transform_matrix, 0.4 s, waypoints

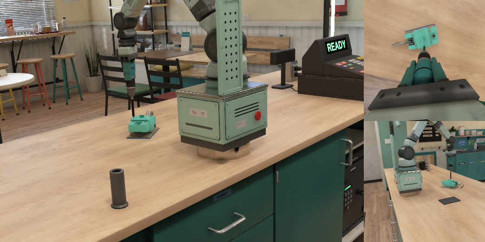R 453 31 243, 0 0 -100, -50 87 0, 37. Camera -1038 1251 552, 68 -69 -26, -72 -69 -5
matrix: -0.866 -0.500 -0.002 0.453 -0.500 0.866 0.000 0.031 0.002 0.001 -1.000 0.243; gripper: 0.037

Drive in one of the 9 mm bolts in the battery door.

matrix: -0.866 -0.500 0.011 0.453 -0.500 0.866 0.001 0.031 -0.010 -0.005 -1.000 0.255; gripper: 0.027
